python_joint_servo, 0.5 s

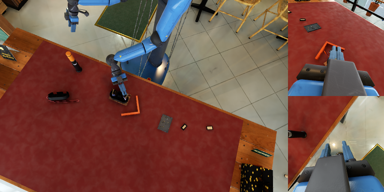R joints 13 1 108 0 -86 -1, 507 -310 177, 36 -8 -93, -21 -98 0, 40. L joints -17 6 75 -65 -88 99, 500 297 143, 24 87 -43, 96 -26 0, 4. Torso joints 778. Base. Camera 671 599 1154, -24 -20 -95, -78 63 7
right.servo_j([0.223, 0.011, 1.879, 0.006, -1.505, -0.012])
right.gripper.move(0.040)
left.servo_j([-0.303, 0.109, 1.303, -1.134, -1.533, 1.730])
left.gripper.move(0.004)
torso.move(0.778)
base.move(0.000, 0.000, 0.000)

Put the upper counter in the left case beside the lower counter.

left.servo_j([-0.326, 0.113, 1.278, -1.132, -1.540, 1.756])
left.gripper.move(0.000)
